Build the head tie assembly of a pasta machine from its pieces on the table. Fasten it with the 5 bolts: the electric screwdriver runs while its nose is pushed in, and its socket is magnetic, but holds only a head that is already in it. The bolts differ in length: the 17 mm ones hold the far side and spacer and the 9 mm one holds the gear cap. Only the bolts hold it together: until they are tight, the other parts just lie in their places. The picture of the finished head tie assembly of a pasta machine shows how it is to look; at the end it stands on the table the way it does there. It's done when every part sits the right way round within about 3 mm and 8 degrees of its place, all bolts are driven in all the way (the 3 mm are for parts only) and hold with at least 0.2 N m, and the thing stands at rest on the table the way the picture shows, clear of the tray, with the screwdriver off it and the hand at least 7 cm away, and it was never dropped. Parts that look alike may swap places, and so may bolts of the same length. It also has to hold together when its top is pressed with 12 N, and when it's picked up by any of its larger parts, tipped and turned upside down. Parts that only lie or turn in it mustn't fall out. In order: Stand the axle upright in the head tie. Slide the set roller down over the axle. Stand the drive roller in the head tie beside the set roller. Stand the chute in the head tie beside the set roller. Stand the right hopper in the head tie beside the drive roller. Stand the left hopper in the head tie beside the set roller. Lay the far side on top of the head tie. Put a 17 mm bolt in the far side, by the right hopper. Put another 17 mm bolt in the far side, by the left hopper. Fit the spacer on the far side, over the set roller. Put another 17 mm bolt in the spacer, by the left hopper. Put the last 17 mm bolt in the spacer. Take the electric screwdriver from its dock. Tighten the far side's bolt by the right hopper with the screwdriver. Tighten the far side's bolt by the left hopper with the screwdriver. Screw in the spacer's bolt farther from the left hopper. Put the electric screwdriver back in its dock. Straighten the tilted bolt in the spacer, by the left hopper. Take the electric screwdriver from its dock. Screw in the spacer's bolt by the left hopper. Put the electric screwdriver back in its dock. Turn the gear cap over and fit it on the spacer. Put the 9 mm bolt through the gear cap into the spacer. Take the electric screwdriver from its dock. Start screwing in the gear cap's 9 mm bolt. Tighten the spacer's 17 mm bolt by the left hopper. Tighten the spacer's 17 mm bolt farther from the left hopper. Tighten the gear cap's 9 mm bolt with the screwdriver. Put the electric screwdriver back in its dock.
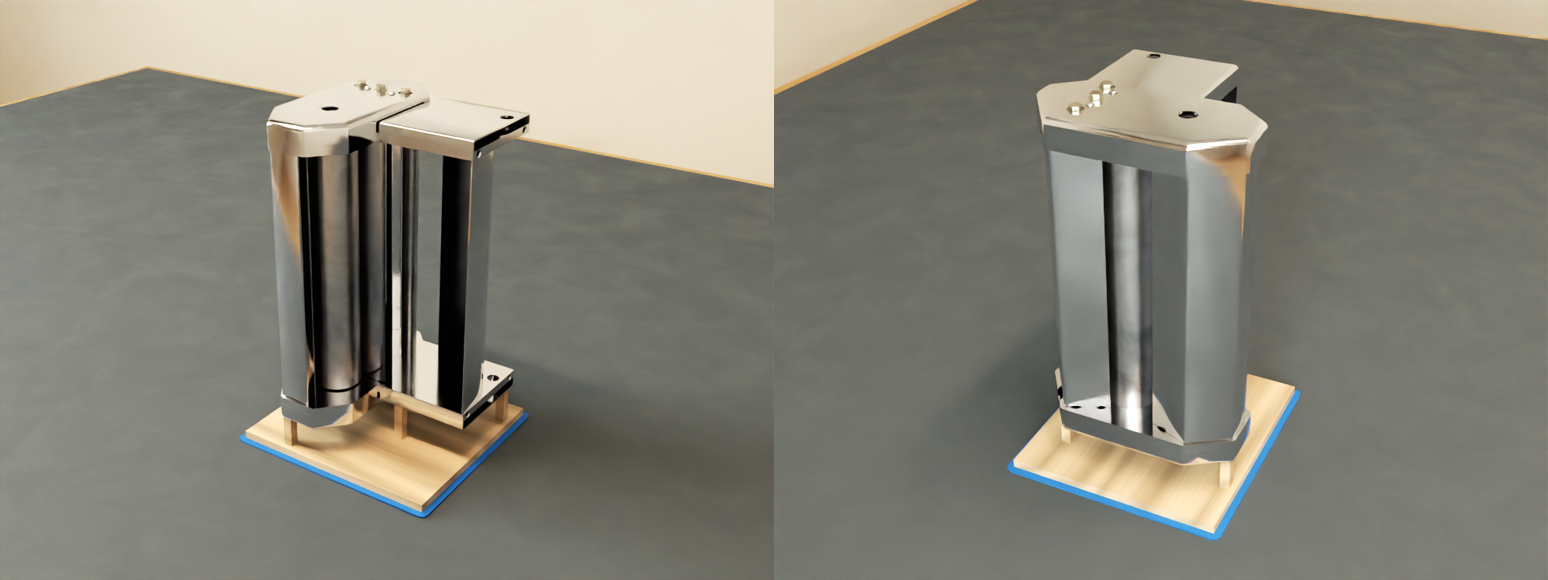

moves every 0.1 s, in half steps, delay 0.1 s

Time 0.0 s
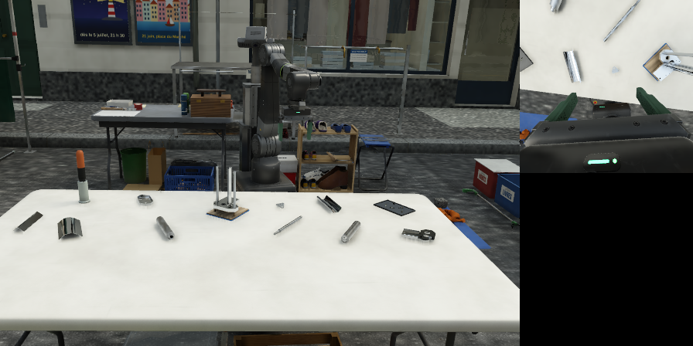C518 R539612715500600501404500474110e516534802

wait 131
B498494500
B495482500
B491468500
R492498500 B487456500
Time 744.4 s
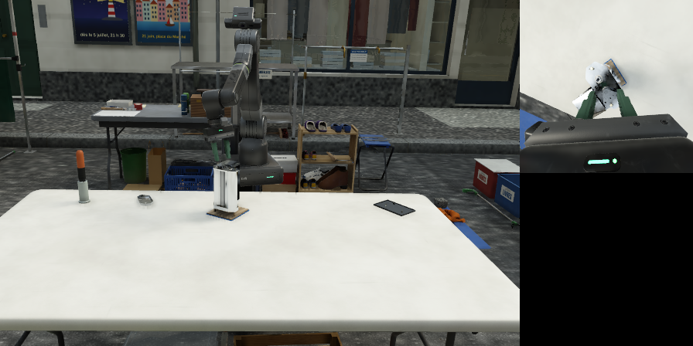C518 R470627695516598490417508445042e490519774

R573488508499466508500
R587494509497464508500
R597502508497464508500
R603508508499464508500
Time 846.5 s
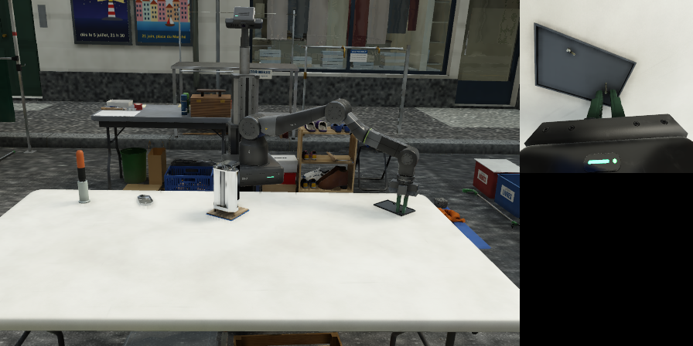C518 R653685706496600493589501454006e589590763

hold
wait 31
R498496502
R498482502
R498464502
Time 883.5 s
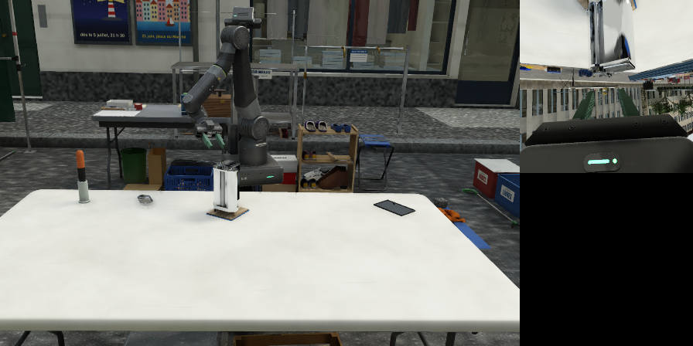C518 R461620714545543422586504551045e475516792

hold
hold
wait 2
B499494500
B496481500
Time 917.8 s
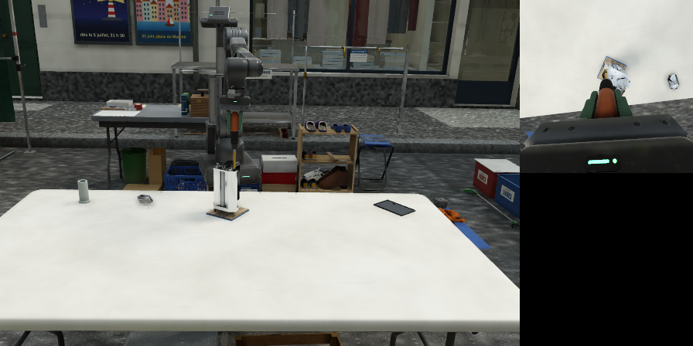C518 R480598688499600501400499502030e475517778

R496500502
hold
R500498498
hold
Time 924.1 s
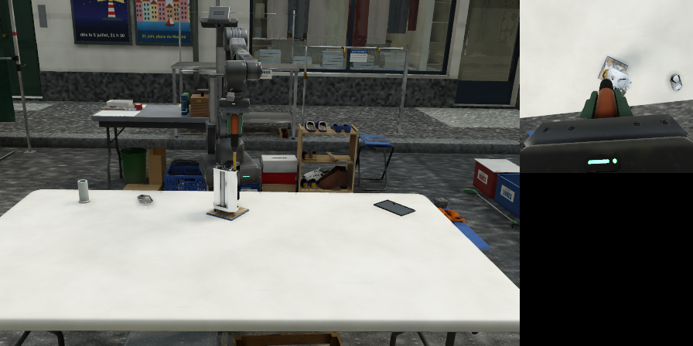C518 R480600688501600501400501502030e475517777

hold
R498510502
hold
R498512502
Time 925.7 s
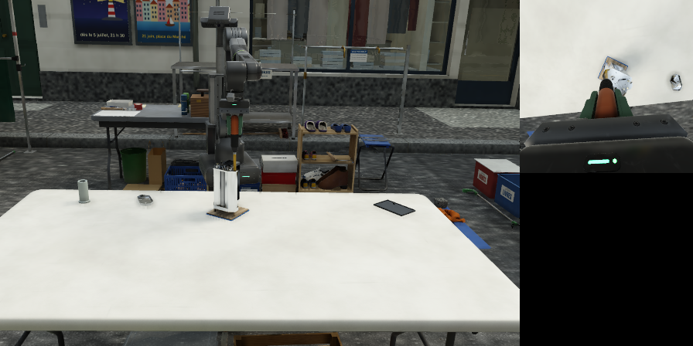C518 R480601688501600501400501501030e475517777

R498516502
hold
hold
R498514500
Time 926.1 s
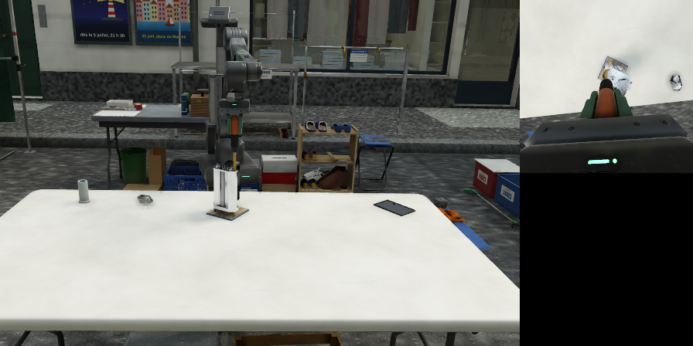C518 R480601688501600500400501502030e475517777

hold
hold
R498516500
hold
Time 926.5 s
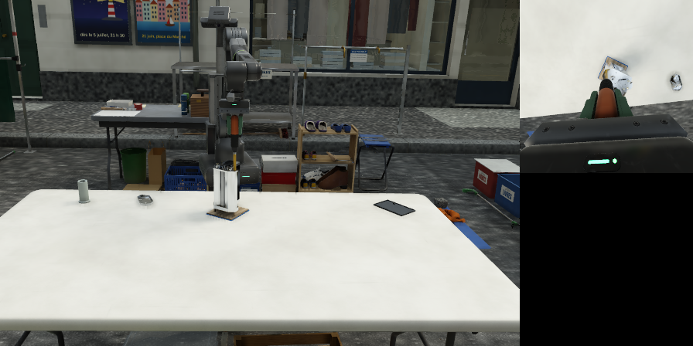C518 R480601688501600501400501502030e475517777

hold
hold
R498514500
hold
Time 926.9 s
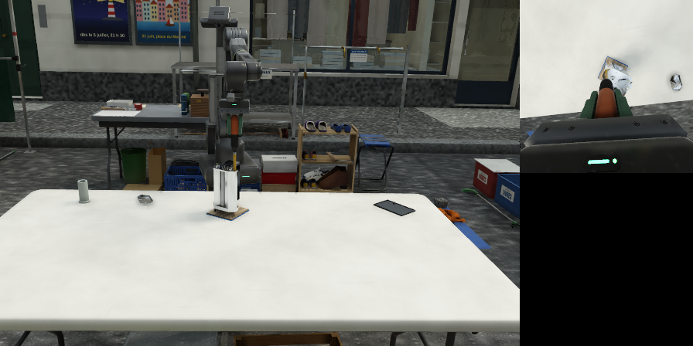C518 R480601688501600501400501502030e475517777

hold
hold
hold
hold
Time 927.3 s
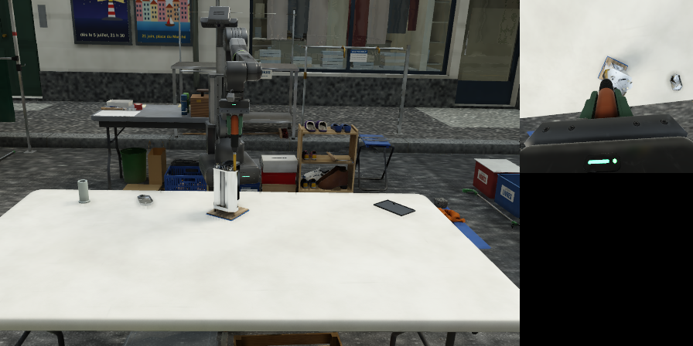C518 R480601688501600501400501502030e475517777

hold
hold
hold
hold
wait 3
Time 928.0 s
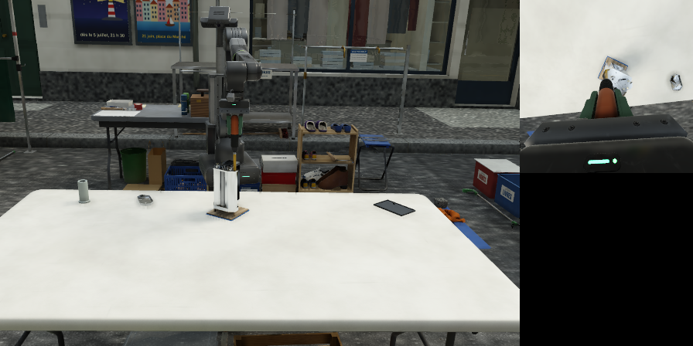C518 R480601688501600501400501502030e475517777

hold
hold
hold
hold
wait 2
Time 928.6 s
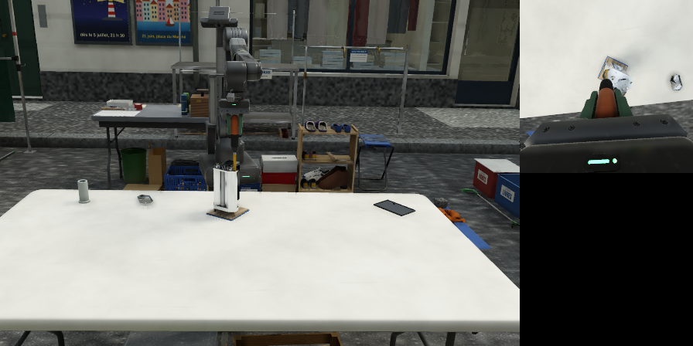C518 R480601688501600501400501502030e475517777

R498512502
R498494502
R498474504
R489464511
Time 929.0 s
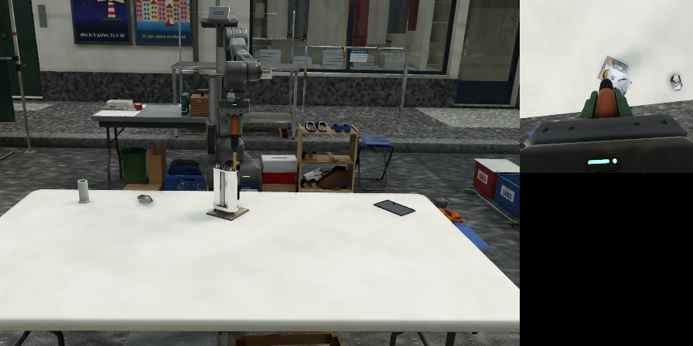C518 R480599688501600501400501502030e475517778

R477460521
R464472530
R458486537
R454494539502500500500
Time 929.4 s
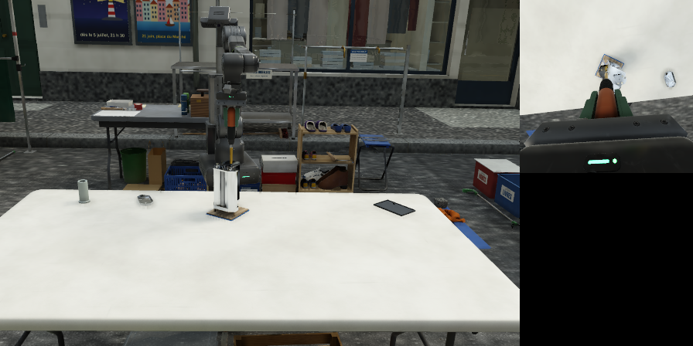C518 R474593693500600501400500502030e472515784

R454496539
R456502537
R462506533
R475512520
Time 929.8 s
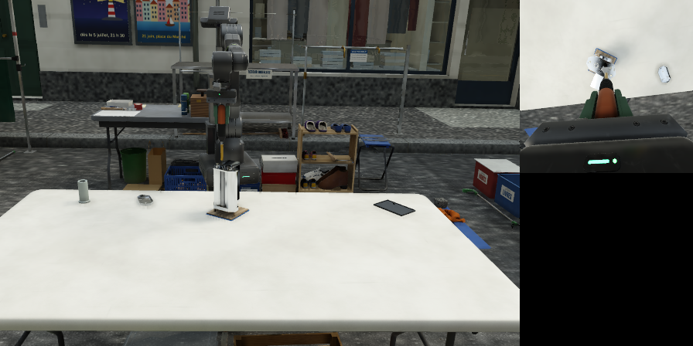C518 R464594700500600502400500502030e469514790

R491518509
hold
hold
R500498502
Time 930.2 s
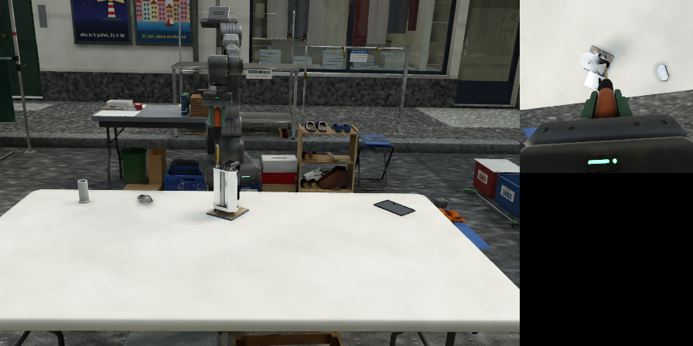C518 R462597702500600502400500502030e469514790

R500498502
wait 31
R500498502
R500500502
R500502502
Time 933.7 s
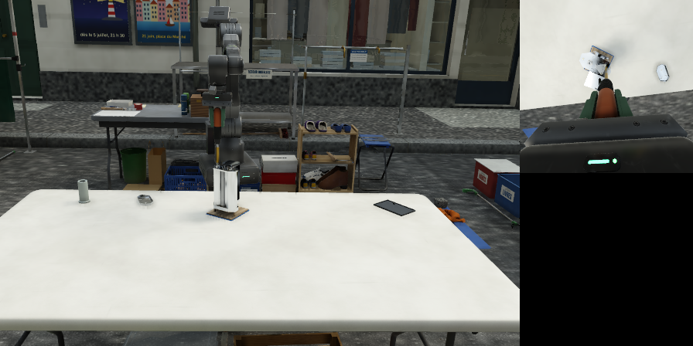C518 R462597702500600502400500502030e469514790

R500502502
R502502502
R502502502
R500502502
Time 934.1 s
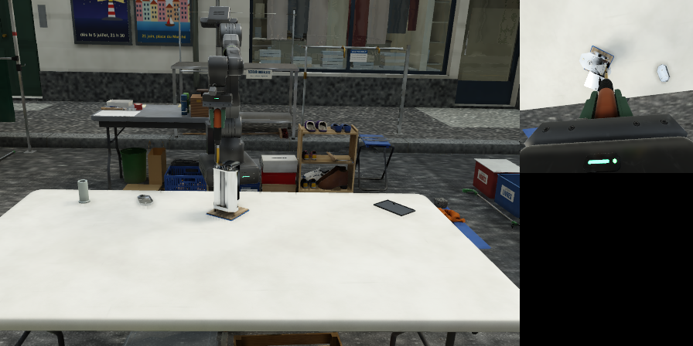C518 R462598702500600502400500502030e469514790

R500498502
hold
hold
hold
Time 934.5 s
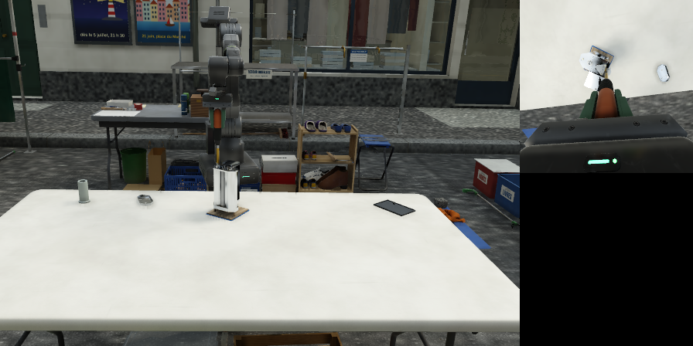C518 R462598702500600502400500502030e469514790

hold
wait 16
R500498502498500498500
R500498502498500496500
R500500504
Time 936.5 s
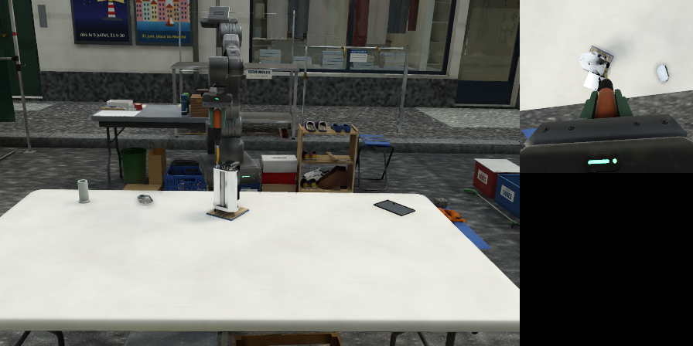C518 R462598702500600501400500502030e469514790

hold
R502500504
R502500504
R500502504
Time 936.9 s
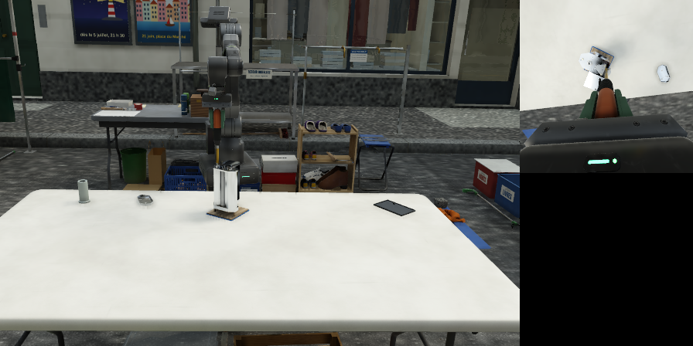C518 R462598702500600501400500502030e469513791

hold
R498500502
R498500500
R500500498
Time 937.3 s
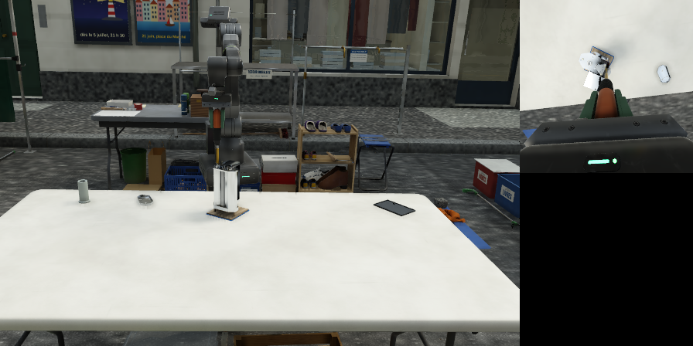C518 R462598703501600500400501502030e469513791

R504500498
hold
R504500504
hold
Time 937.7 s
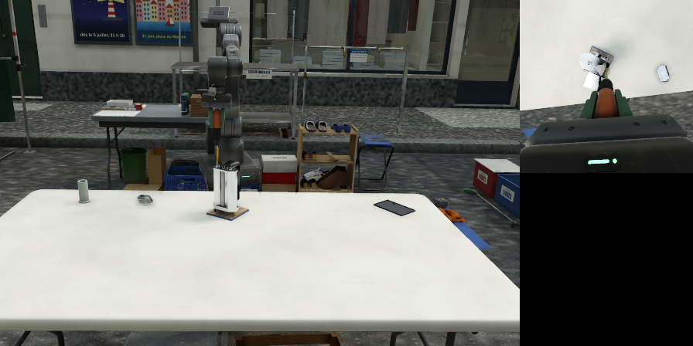C518 R462598702500600501400500502030e469513790

R502498504
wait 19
R502500502
R502504502
R502510502
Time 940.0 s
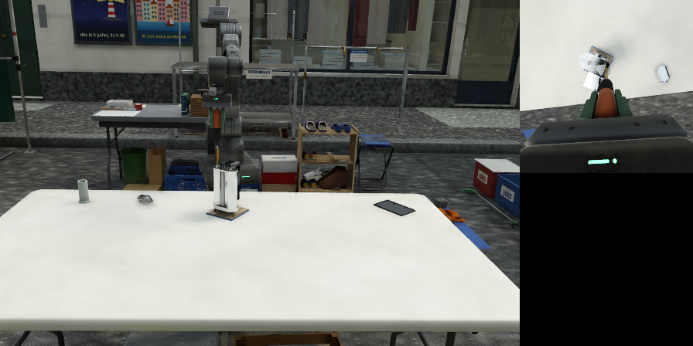C518 R462598702500600501400500502030e469513791

R502512502
hold
R502510502
hold
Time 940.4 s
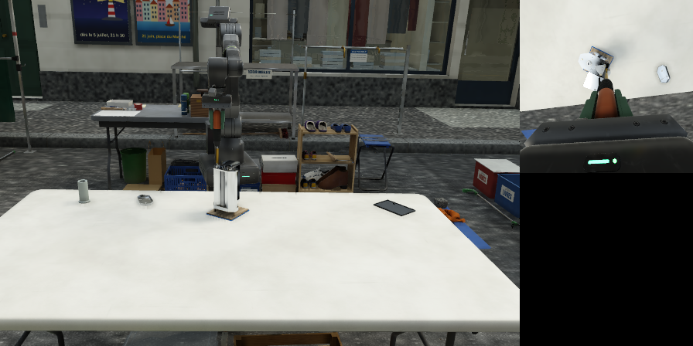C518 R462599702500600500400500502030e469513791

R502510502
R502512502
hold
R502514502
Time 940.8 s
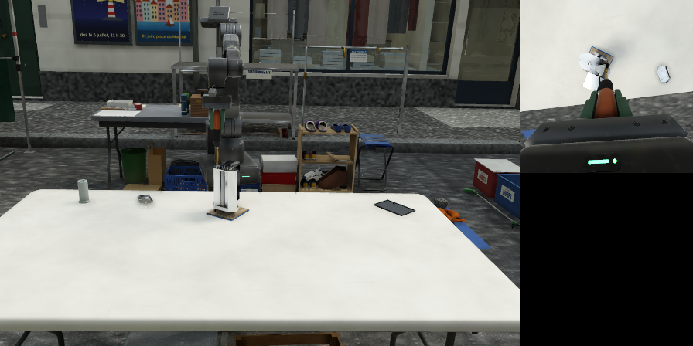C518 R462599702500600500400500502030e469513790

hold
hold
hold
hold
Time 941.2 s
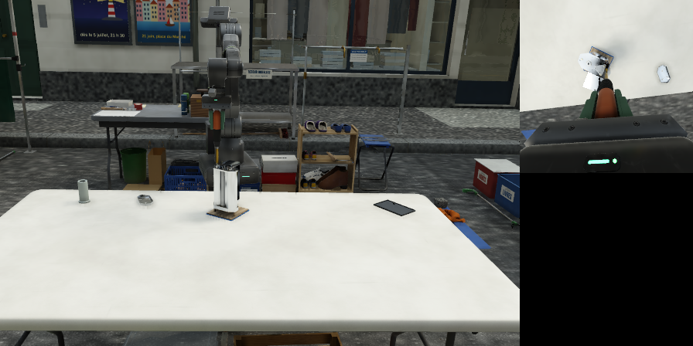C518 R462600703500600500400500502030e469513791

hold
R504514500
hold
hold
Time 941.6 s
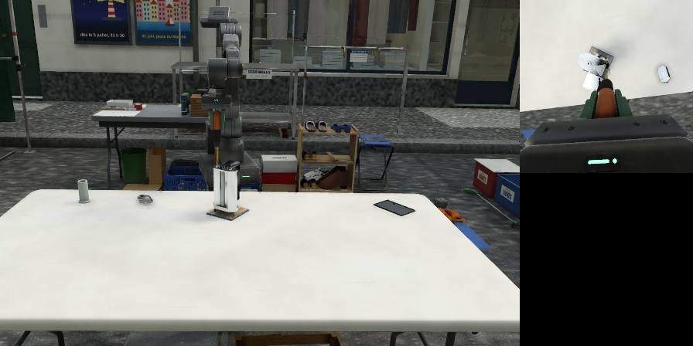C518 R462600702500600500400500502030e469514790

R502512502
hold
hold
hold
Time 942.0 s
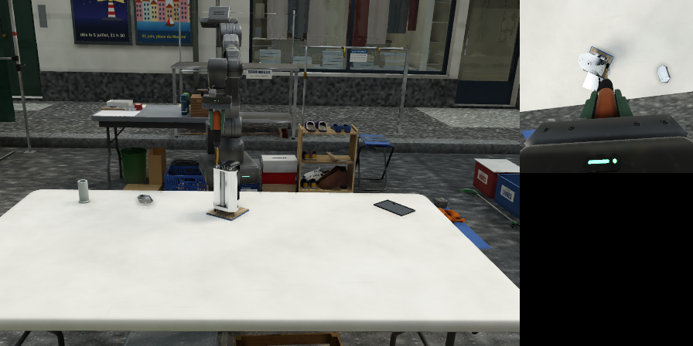C518 R462600702500600500400500502030e469514790

hold
hold
hold
hold
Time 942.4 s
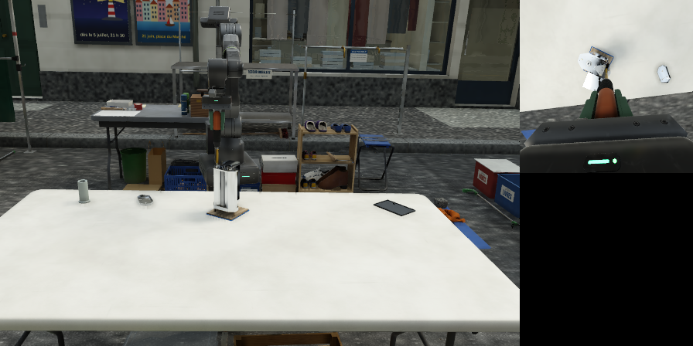C518 R462600702500600500400500502030e469514790

hold
hold
hold
hold
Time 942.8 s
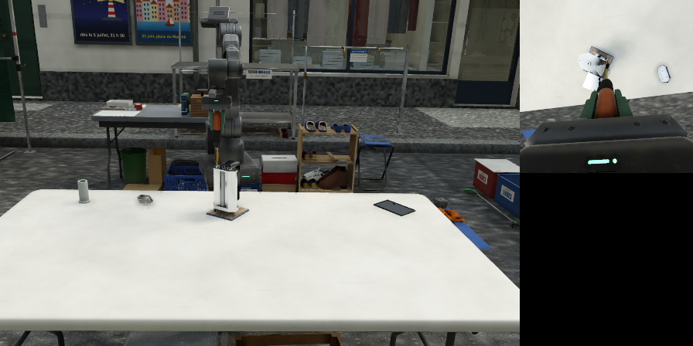C518 R462600702500600500400500502030e469514790

hold
hold
hold
hold
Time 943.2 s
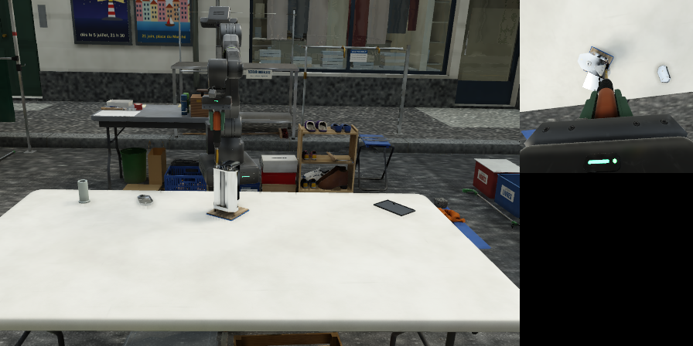C518 R462600702500600500400500502030e469514790

hold
R502508502
R502512502
hold
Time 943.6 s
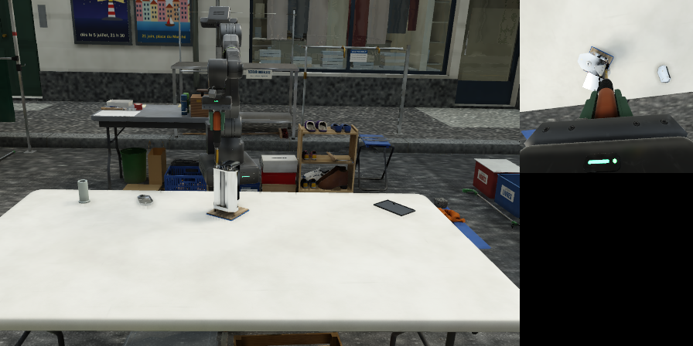C518 R462600702500600500400500502030e469514790

R502512502
R502514502
hold
hold
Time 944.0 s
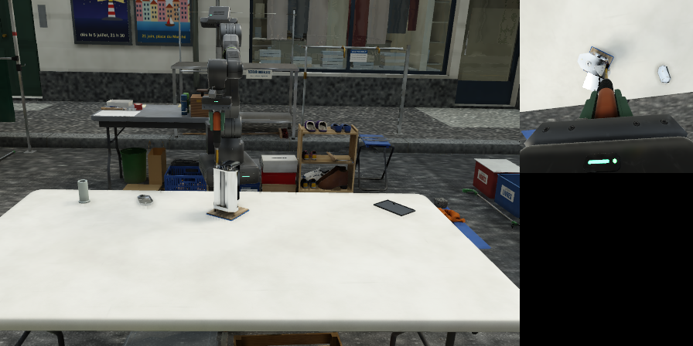C518 R462601702500600500400500502030e469514790

hold
R504514502
hold
hold
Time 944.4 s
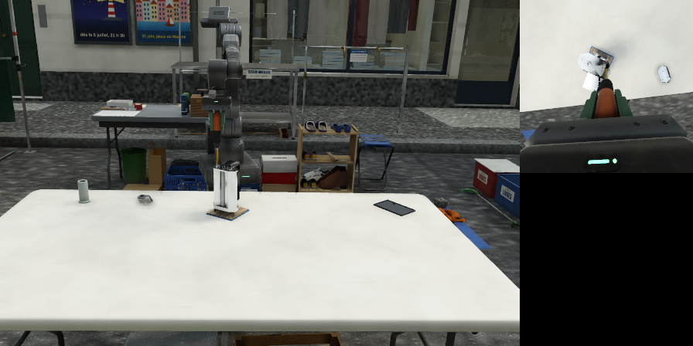C518 R462601702500600500400500502030e469514790

R502514500
hold
hold
hold
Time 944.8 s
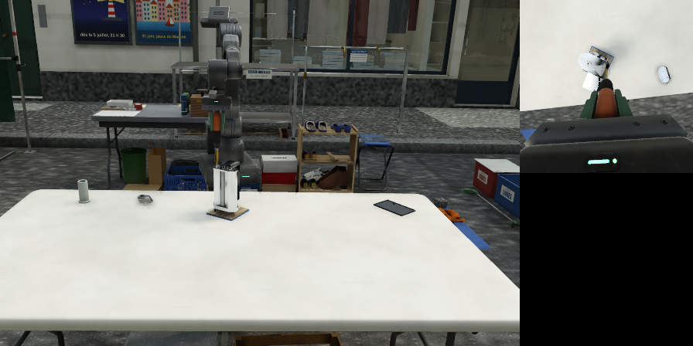C518 R462601702500600500400500501030e469514790

hold
hold
hold
hold
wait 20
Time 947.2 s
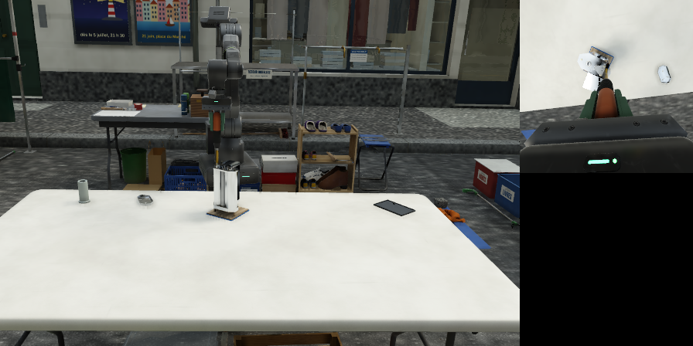C518 R462601702500600500400500502030e469514790

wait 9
R502508502
R502504502
R502500502
R504500502
hold
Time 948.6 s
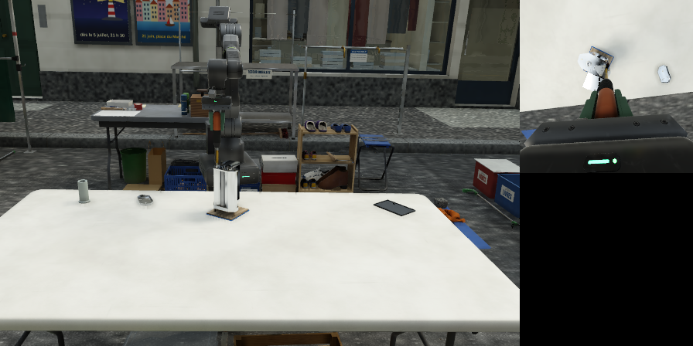C518 R462600702500600501400500502030e469514790

hold
R502504502
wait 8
R502502502
R502500502
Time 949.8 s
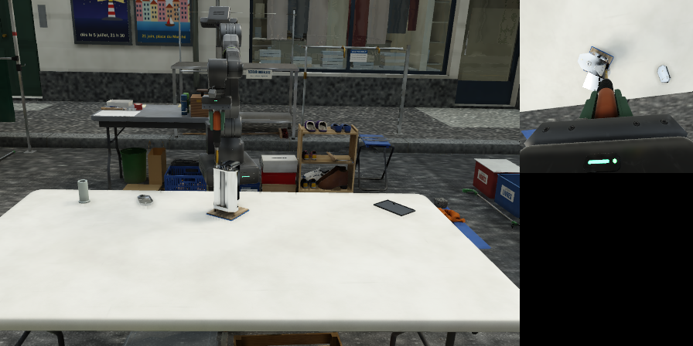C518 R462600702500600501400500502030e469514790

hold
hold
hold
R502500502
